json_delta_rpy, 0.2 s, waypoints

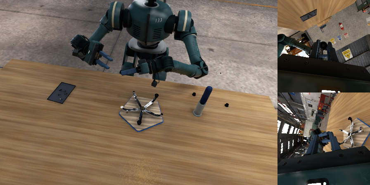R 517 -143 264, 49 87 -11, 38 -33 -87, 32. L 525 -63 224, 21 -94 -27, 76 -2 65, 21. Base. Camera 1185 67 808, -68 -5 -73, -15 99 6

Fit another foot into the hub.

{"right": {"position": {"x": 2.0, "y": -15.5, "z": 5.3}, "rotation": {"roll": 0.0, "pitch": 0.0, "yaw": -1.5}}, "left": {"position": {"x": 22.0, "y": 11.7, "z": -37.3}, "rotation": {"roll": 27.2, "pitch": -27.0, "yaw": -17.0}, "grip": 0.00}, "base": {"forward": 0.2, "left": -0.6, "turn_left": 0.0}}
